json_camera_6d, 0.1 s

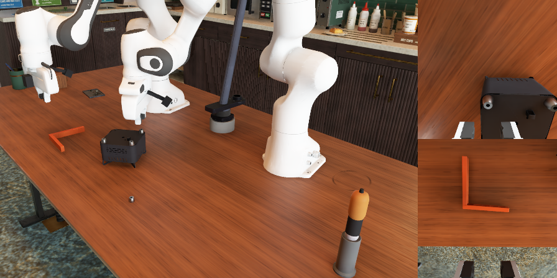R -555 -143 1262, -1 90 43, 68 32 -66, 28. L -227 -70 1242, -2 89 46, -16 45 -88, 28. Camera 1368, 1 -90 -43
{"right": {"position": [-0.555, -0.143, 1.262], "rotation": [0.735, -0.283, 0.617, 0.678, 0.325, -0.659], "gripper": 0.028}, "left": {"position": [-0.227, -0.070, 1.242], "rotation": [0.987, 0.090, -0.132, -0.158, 0.451, -0.878], "gripper": 0.028}}

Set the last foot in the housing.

{"right": {"position": [-0.555, -0.143, 1.262], "rotation": [0.735, -0.282, 0.617, 0.678, 0.326, -0.659], "gripper": 0.028}, "left": {"position": [-0.227, -0.071, 1.241], "rotation": [0.987, 0.090, -0.132, -0.158, 0.451, -0.878], "gripper": 0.028}}
